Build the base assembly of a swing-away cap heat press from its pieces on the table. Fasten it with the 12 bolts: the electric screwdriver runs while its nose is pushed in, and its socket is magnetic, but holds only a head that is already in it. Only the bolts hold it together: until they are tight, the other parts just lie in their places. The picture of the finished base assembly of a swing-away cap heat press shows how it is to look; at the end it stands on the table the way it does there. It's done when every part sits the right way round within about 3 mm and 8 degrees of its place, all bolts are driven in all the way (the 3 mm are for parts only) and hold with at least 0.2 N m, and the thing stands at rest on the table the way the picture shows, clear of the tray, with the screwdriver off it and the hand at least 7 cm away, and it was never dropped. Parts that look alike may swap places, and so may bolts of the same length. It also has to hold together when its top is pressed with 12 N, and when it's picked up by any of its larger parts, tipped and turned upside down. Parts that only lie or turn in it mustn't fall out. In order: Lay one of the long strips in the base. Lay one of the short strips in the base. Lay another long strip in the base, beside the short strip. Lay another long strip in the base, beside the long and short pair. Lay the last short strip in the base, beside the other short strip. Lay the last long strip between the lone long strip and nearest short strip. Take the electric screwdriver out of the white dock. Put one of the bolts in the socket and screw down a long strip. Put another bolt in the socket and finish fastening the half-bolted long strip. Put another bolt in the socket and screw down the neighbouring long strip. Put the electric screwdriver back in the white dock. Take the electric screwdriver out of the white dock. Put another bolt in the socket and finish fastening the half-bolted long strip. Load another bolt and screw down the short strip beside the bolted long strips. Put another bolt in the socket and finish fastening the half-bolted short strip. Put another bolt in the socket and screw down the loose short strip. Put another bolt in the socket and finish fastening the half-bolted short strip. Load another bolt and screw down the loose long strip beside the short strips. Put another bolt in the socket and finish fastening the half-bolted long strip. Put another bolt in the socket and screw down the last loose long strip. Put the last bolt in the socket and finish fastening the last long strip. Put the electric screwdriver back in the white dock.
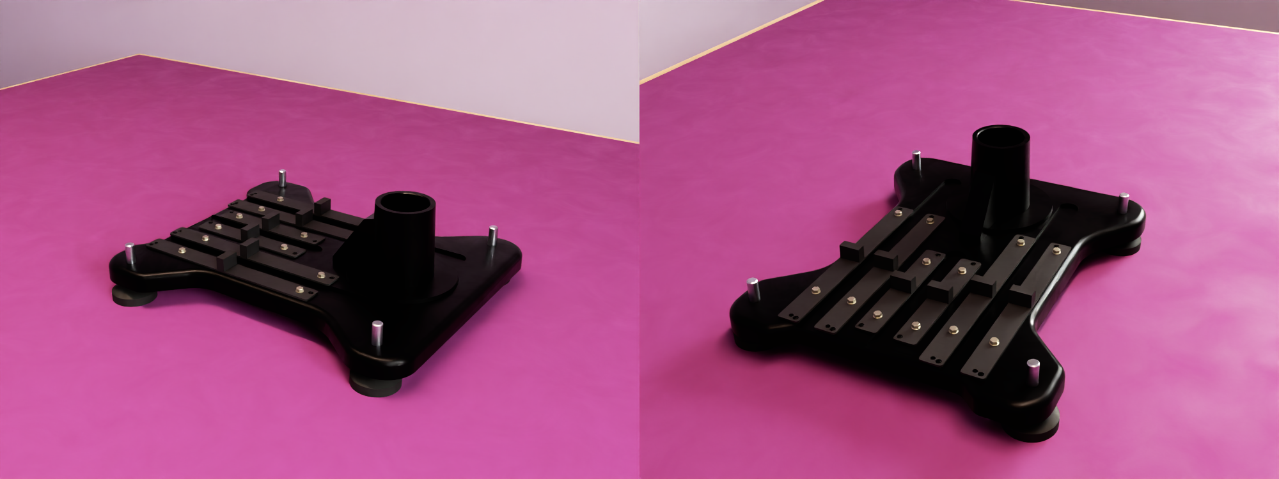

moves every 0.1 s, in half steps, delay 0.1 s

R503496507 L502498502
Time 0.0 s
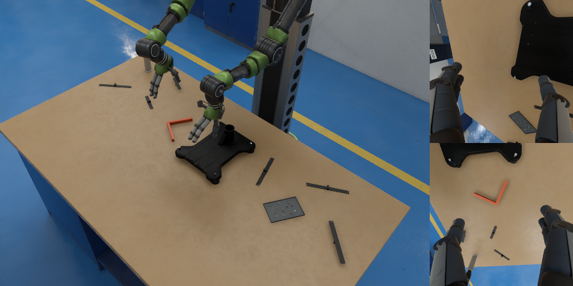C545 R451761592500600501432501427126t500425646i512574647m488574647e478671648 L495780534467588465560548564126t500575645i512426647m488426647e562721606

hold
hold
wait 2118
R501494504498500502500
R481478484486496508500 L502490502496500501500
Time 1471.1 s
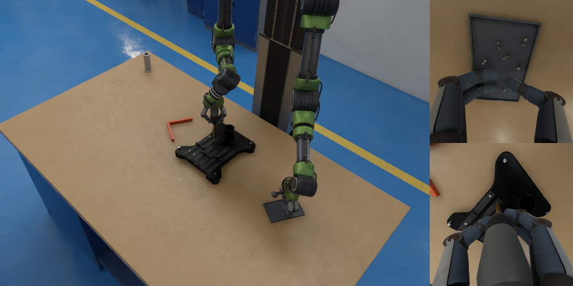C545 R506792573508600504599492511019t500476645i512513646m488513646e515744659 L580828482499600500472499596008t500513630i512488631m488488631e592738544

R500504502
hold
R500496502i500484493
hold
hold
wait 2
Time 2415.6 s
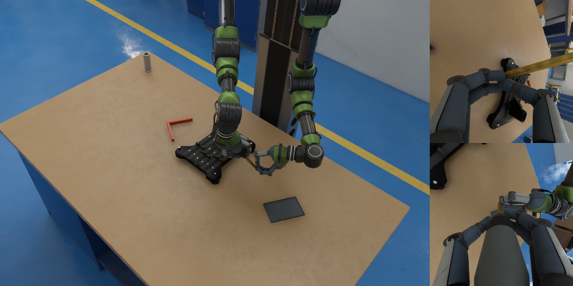C545 R532768500553583519582444513018t500478644i512513646m488514647e516707579 L547796506425566498438429534000t500503628i512497630m488497630e595744583

R499496504500500500500
hold
Lt500498499
Lm500503498
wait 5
Lt500499499m500502499
Lt500499500i500501499m500501499
Lt500500501m500501500
hold
Lt500501501i500500499m500501500
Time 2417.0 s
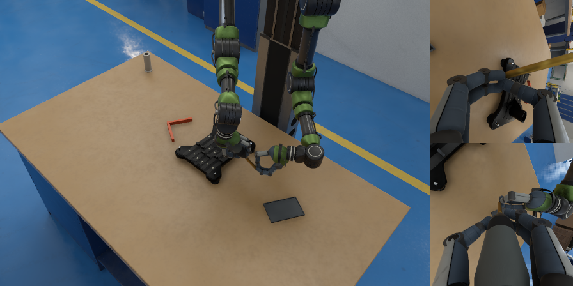C545 R532768500553583518582444512018t500478644i512513646m488514647e516706579 L547796506425566498438430534000t500503628i512497630m488496631e595745583

Lt500502501i500499500
Lm500501500
hold
Li500501499m500501499
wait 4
R499496504
R499492504
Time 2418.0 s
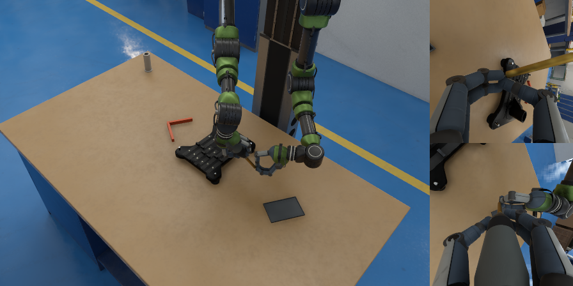C545 R532768500553583518582445512018t500478644i512513646m488514647e516706579 L547796506425566498438429534000t500504629i512495631m488496631e595745583

R497490504
R496488501
R494488501
R494484501
R491484502 L499500504
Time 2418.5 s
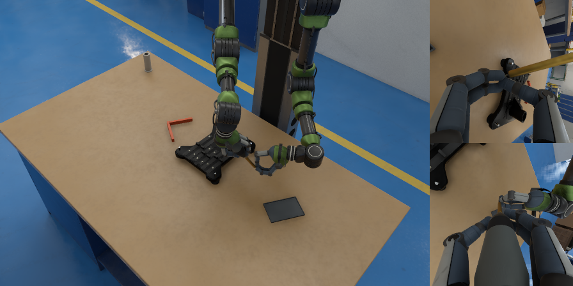C545 R531767500553583519582444512018t500478644i512513646m488514647e515706578 L547796506425566498438430534000t500505629i512496630m488496631e595745583

R491484502
R493488503
hold
hold
hold
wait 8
